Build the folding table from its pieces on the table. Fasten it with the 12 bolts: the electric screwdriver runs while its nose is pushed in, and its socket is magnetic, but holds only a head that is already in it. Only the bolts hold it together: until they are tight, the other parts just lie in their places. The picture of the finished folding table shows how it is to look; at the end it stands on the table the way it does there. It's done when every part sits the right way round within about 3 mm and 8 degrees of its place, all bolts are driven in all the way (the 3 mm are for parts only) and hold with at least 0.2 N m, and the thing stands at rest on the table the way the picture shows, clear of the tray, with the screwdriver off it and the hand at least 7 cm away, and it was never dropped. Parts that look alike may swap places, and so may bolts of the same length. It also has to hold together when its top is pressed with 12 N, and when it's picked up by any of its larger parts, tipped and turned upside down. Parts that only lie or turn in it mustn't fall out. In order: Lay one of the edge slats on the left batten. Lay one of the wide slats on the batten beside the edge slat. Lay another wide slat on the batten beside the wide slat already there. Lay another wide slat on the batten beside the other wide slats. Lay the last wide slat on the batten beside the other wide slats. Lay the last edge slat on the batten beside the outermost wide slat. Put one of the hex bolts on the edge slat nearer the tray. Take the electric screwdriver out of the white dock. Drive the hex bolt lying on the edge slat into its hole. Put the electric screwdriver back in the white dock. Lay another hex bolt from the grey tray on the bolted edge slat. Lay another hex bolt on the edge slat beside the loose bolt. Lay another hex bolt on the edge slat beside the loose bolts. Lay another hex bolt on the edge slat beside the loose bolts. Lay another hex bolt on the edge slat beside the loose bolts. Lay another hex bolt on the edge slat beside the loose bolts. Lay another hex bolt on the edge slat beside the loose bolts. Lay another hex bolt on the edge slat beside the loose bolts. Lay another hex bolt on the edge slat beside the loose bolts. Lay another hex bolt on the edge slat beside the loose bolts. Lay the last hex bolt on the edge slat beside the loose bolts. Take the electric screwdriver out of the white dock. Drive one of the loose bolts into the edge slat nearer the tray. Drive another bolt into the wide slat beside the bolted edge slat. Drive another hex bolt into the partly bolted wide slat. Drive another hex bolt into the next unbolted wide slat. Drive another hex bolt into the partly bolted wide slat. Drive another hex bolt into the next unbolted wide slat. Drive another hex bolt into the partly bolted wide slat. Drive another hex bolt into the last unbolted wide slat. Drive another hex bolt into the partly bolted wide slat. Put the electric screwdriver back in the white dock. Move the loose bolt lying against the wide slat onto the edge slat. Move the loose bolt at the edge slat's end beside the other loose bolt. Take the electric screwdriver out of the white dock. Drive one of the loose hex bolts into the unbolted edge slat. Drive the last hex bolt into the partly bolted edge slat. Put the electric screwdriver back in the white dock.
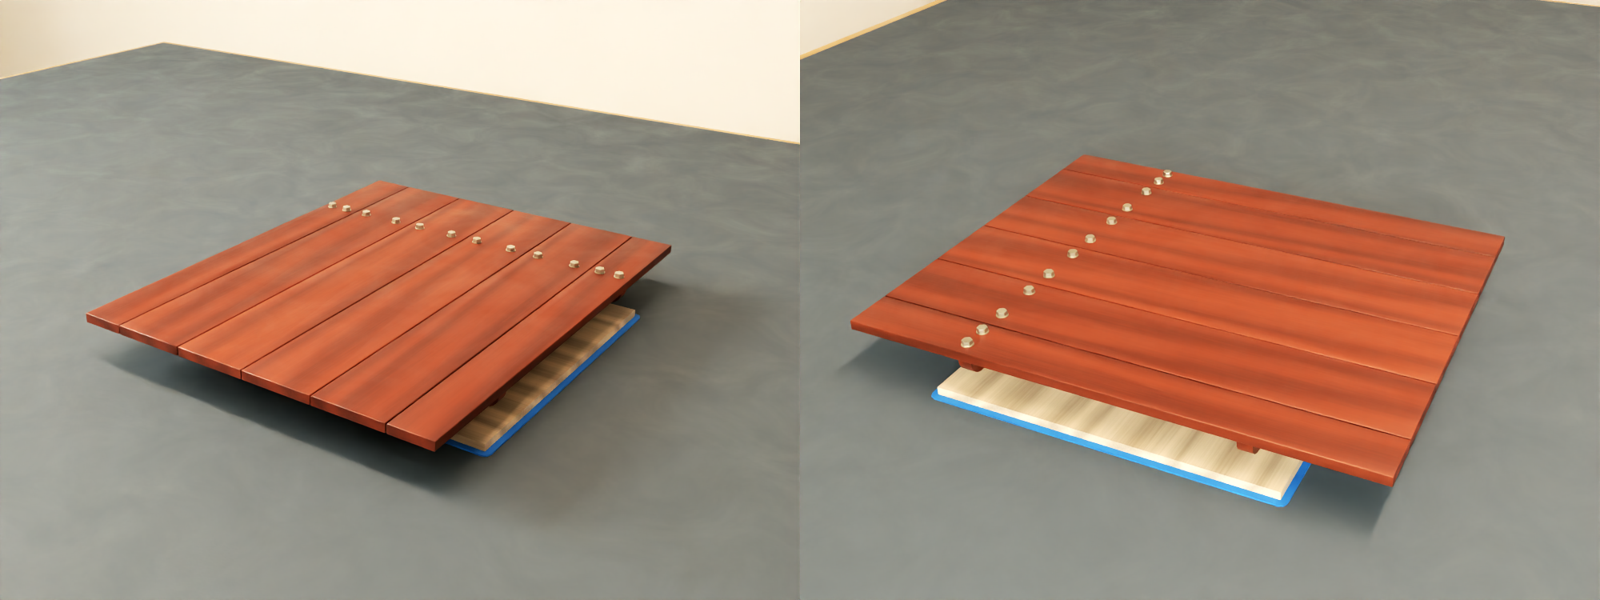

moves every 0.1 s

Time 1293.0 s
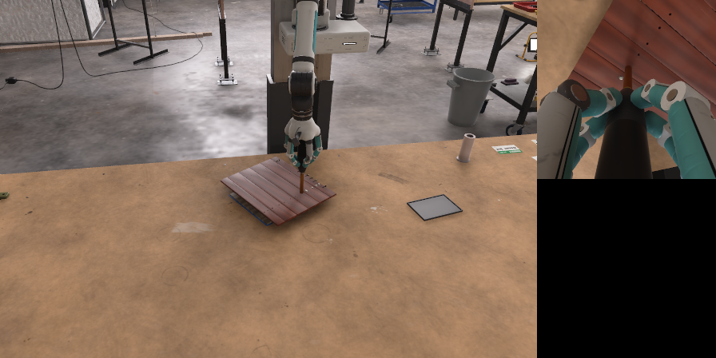C534 R525677532504600500464502593026t500479647i520493646m513517646r488518646l479494646e530541602

hold
hold
hold
hold
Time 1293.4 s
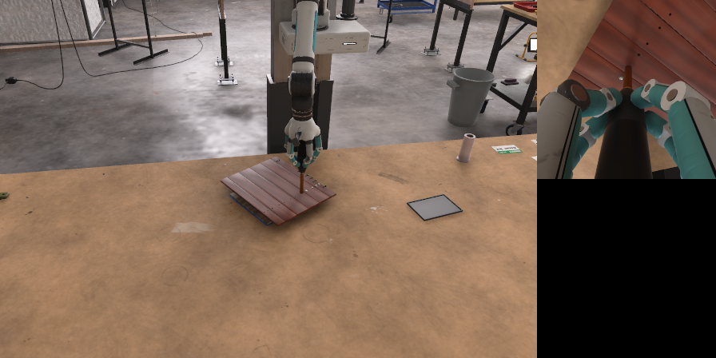C534 R525677532504600500464502593026t500479647i520493646m513517646r488518646l479494646e530541602

hold
hold
hold
hold
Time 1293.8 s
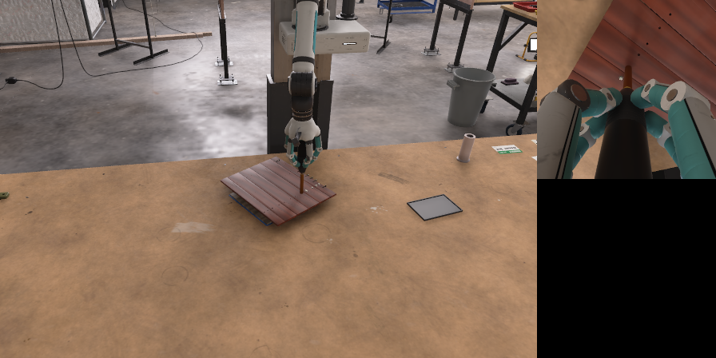C534 R525677532504600500464502593026t500479647i520493646m513517646r488518646l479494646e530541602

hold
hold
hold
hold
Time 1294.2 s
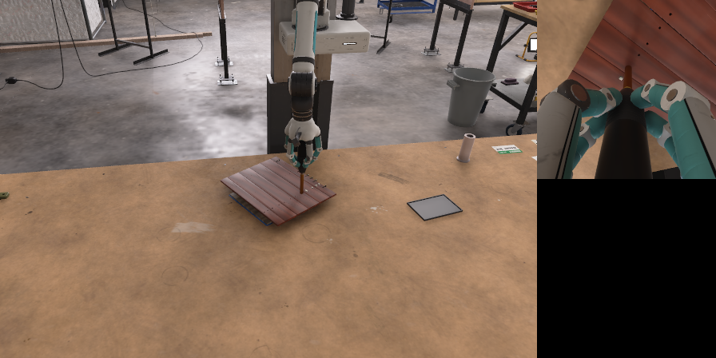C534 R525677532504600500464502593027t500479647i519492646m515516646r489519646l479495646e530541602

hold
Ri468514475r517469476l533506476
Rl534500477
R498512504
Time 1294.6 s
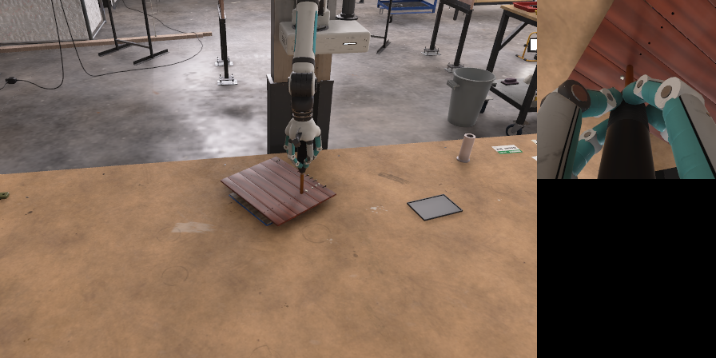C534 R525677532505600500463502593027t500480647i517486646m520511645r496522645l480503645e530541601

hold
hold
hold
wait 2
R499513504t500523485i472514479m477478479r514471479l530503480
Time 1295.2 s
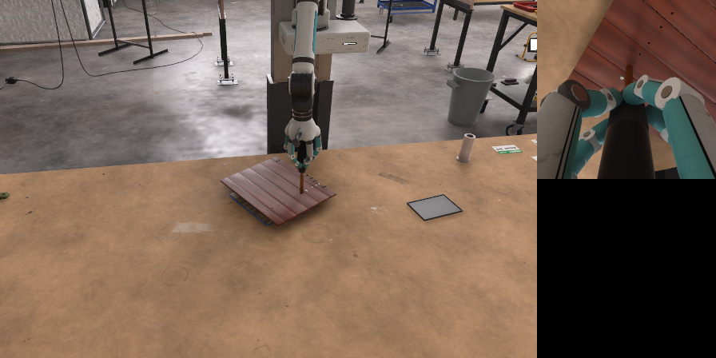C534 R525677532505600500464502593027t500480647i517486646m520511645r496522645l480502645e530541602

Rt500511495i487508493m488490493r506486493l515500493
Rt500499500i500501500m499500500r500499500l501500500
Ri501500500m500501500r499500500l500499500
Rl500499500
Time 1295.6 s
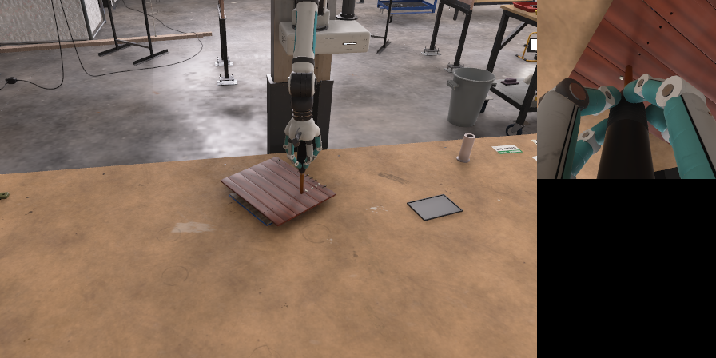C534 R525677532505600500464502593031t500478647i518485646m521513646r495524646l478502646e530541602

R499513503501500501500t500500499m500501500r500500499l500499500
Rt500499500i502500500m501501500r499501500l500499500
R500513504t500494500i506500500m502506500r496503500l496496500
Rt500491499i511502500m500510500r492505500l492493499
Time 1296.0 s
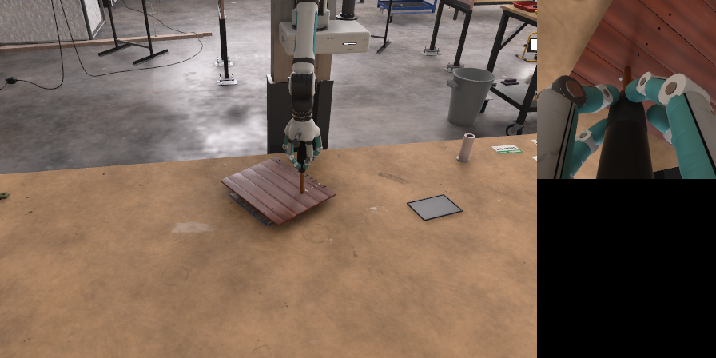C534 R525677532504600500464502593037t500474647i521485646m522516646r492526646l475500646e530541601

Rt500493500i509504501m498509501r489502501l492492500
Rt500497500m497506501r492499501l497492501
Ri502503500l500495501
Rt500501500m498502500
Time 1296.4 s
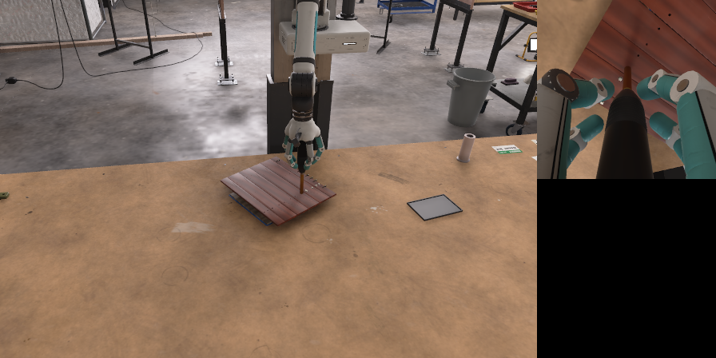C534 R525677532504600500464502593045t500469647i529490646m519524647r483526647l470491646e530541601

R500510505r499499500
R500506505l501500500
R500500504
R500494503t500501500r500499500
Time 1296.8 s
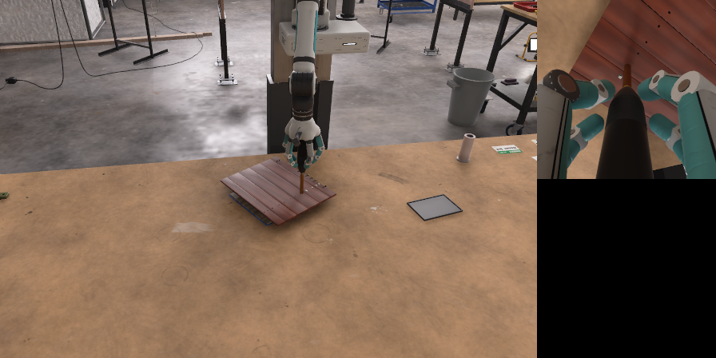C534 R525677532504600500464501593045t500470647i529490646m518525646r482525647l471491646e530541602

R501493501501500499500t500504500i497501500m498497500r502496500l503501500
R501495499503500499500t500505500i496502500m497496500r503496500l504501500
R500498498503500499500r503496500l504501500
R500501500t500504498i496502498m497496498r503496498l505501498
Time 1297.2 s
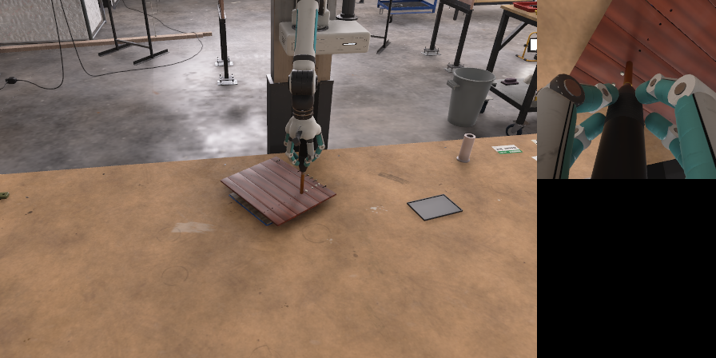C534 R525675531505600504464498593035t500475647i525492646m515521646r485521647l475492646e530541602

R499503501t500510496i487504494m492489494r509488494l514504494
R499504501t500514494i482506491m489485491r512484490l518506491
R499504501t500510496i488504495m492489494r508488493l513504494
Rt500508496i491503496m494491495r507490494l510503495
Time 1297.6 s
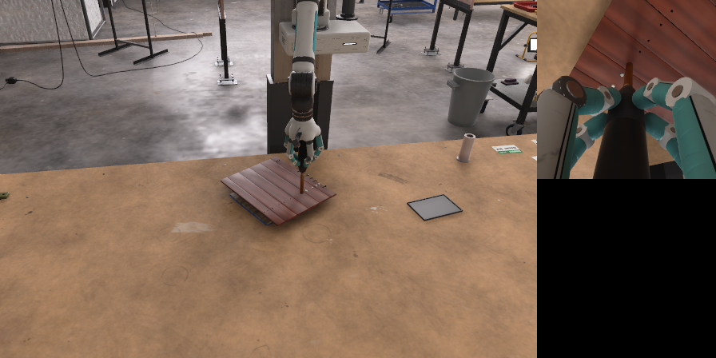C534 R525676531505600504464498593028t500478645i521493644m513518645r487518645l478493645e530542601

R500502501t500506497i493502497m495493497r506492496l508502497
Rt500505498i495503498m495496498r502492497l507500498
Rt500504498i499508499m491502499r496490498l508492498
Rt500505498i500508499m491505499r492488498l511490497
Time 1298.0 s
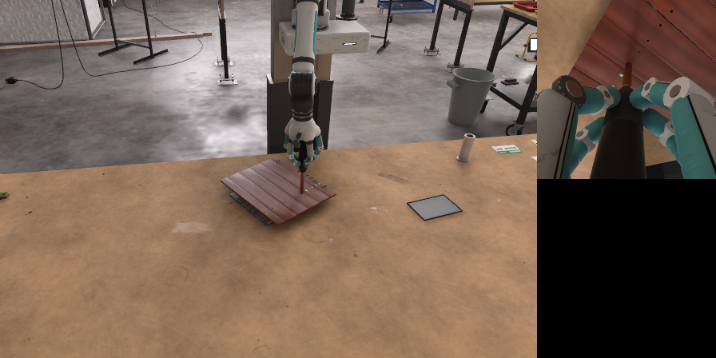C534 R525676531505600504463498593028t500477646i520493644m515515644r493521645l475497646e530542601

Rt500512494i490508494m486496494r497480493l521493491
Rt500520488i478509485m482484485r504471484l531499481
Rt500524486i474509482m482478482r509469480l533504478
Rt500523486i475505484m488477484r513472480l531512478
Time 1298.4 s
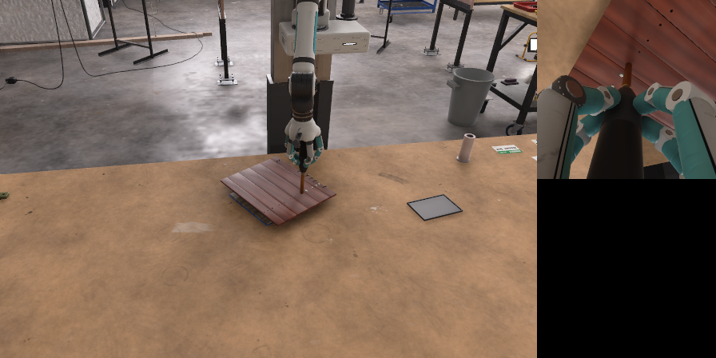C534 R525676531505600504464498593026t500477645i519498643m507518643r486517645l478489646e530542601

Ri476504484r515473479l531514477
R500500501i476503485m490478485
R499496501m490478484r514472479l530514478
R499492501i476503485
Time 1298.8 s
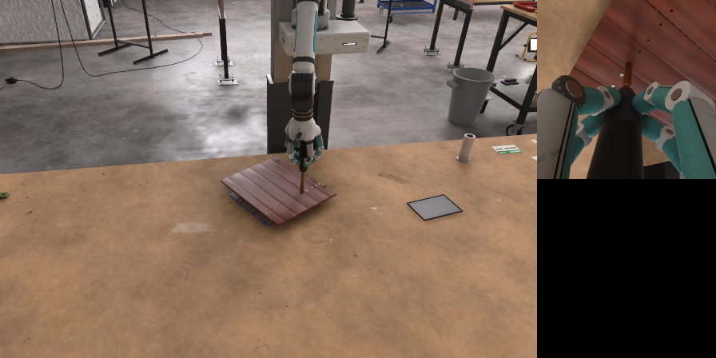C534 R525676531505600504464498593026t500477645i519497644m509517644r487518645l477490646e530542601

R500486501i475503484m490478484r513472480l531515477
R500480501i475502484
R500478502t500524485m490478485r512472480l531515477
R500478501
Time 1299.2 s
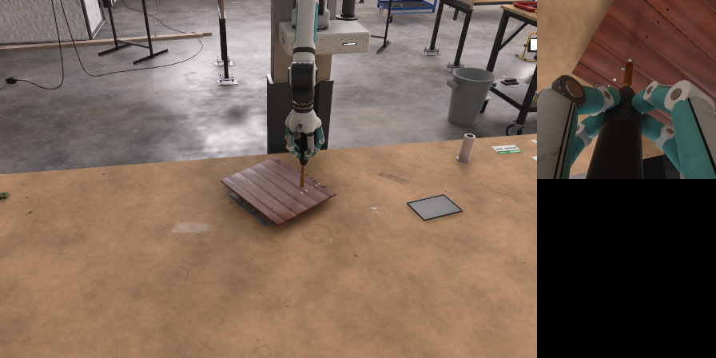C534 R525669531505600504464498593026t500477645i519496644m509517644r487518645l477490646e531538604

R500484500i475502484m490478485l530516477
Rm491478485
R500498501r511471480
Ri475501485m491478486
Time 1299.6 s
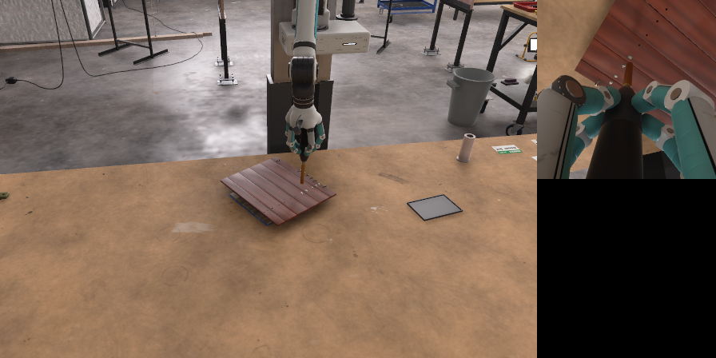C534 R525666531505600504464498593026t500477645i519496644m510516644r488518645l477491646e531536605

Rl531517476
hold
Rm492479486
hold
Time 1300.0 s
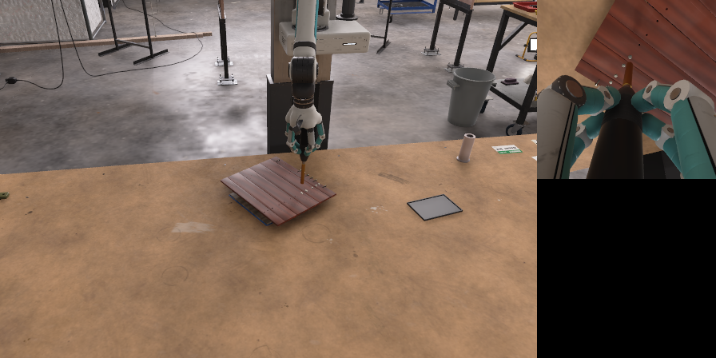C534 R525666531505600504464498593026t500477645i519495644m510516644r488518645l477492646e531536605

Rr510470480
Rt499524485i475501485m492479487r509470480l531517475
Rt499524485
R500498502499498500500t499524485l531518475
R501499504498492501500t499524485i475500485
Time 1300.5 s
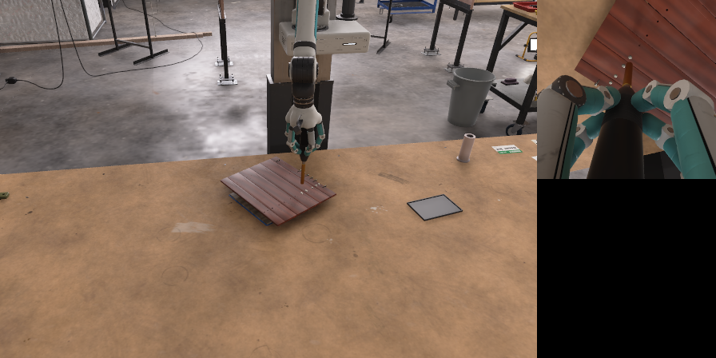C534 R525666531505600503462499592026t500477645i519495644m510516644r488518645l477492646e531535605

R503499508497484502500t499524485m493480487r508470480
R506499512496474504500t499524485
R508499515495467506500t499524485m493480488
R508499516495463507500t499524485
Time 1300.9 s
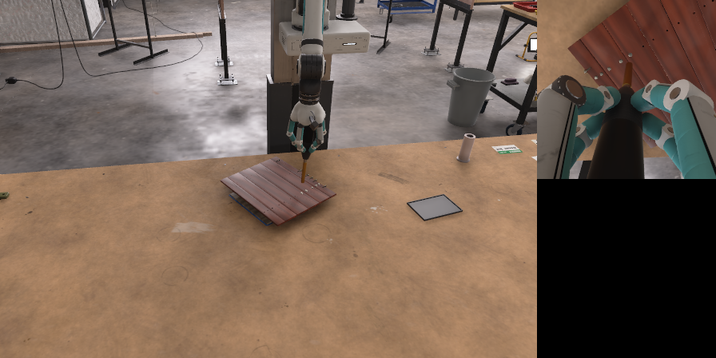C534 R528667536498600497428500570026t500477645i519494644m511516644r488518645l477492646e534531608

R508499516496461508500i476500485r507469480l531518474
R508499516497460510500
R509499515498460510500t499524484
R509500516499461511500t499524484m493481488l530518475
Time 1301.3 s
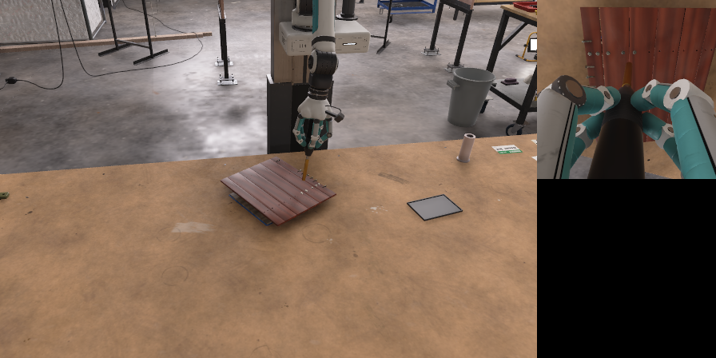C534 R531667542488599488402490518026t500477645i519494644m511516644r488518645l477492645e538526613

R509500517500462512500t499524485m494481489
R509500518501462512500t499524485
R509499517502462513500t499524485r506469480l531518475
R509499517503462514500t499524485
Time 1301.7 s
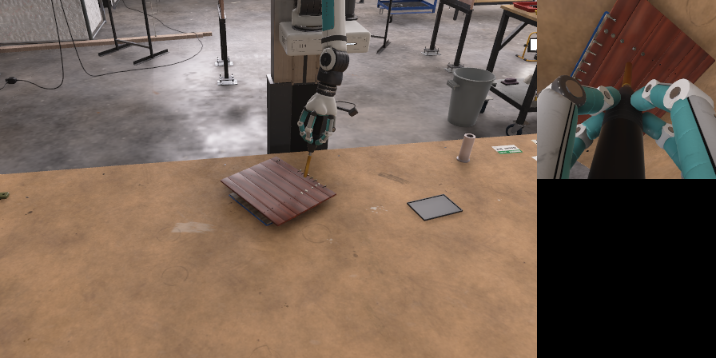C534 R535667549478595480411472463026t500477645i519494644m511516644r488518645l477492645e543522616

R509499516504462515500t499524485
R509500517505463516500t499524485i476500486r506468480
R509501516506464517500t499524485m494482490
R509502516506464518500t499524485
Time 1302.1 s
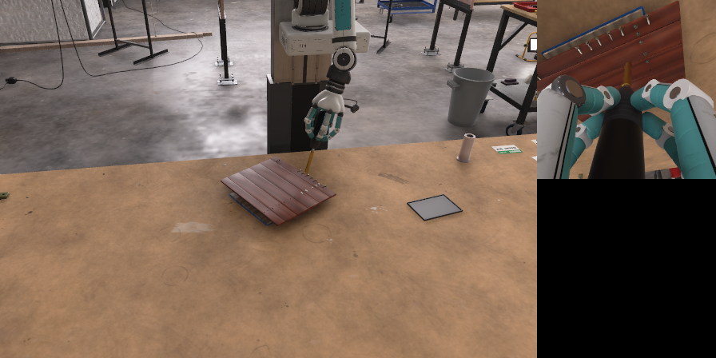C534 R539668556469591472452460422026t500477645i519494644m511516644r488518645l477492645e549521619

R508503516507464519500t499524485
R508503516508465519500t499524485l531518474
R508503516510466520500t499524485
R508504516510467521500t499524485
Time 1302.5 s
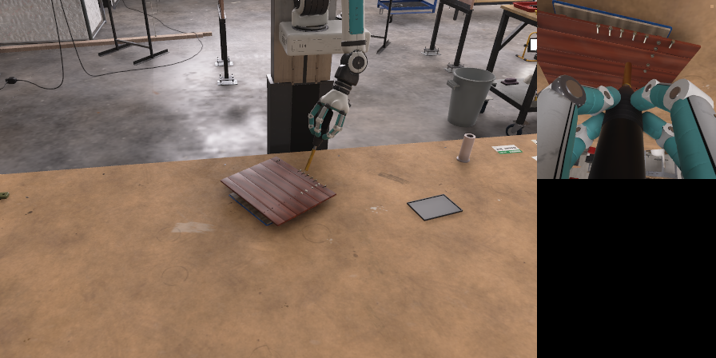C534 R542670562459584465510466407026t500477645i519494644m512516644r488518645l477492645e556522619

R508505516511467521500t499524485
R508505515512468522500t499524485m494483490r506469480
R508505515513469523500t499524485i476499486
R508506516513470523500t499524485
